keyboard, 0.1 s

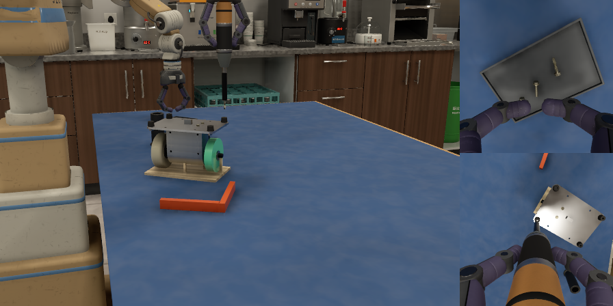R -13 65 1181, 0 100 1, -99 1 -16, 30, tips 0 -23 146, 0 23 146. L -196 337 1706, 0 100 -1, 82 0 58, 11, tips 0 14 130, 0 -14 130. Base. Camera 1139, 0 27 96, 100 0 0

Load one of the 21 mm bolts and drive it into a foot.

R> f3 x15 L> x1
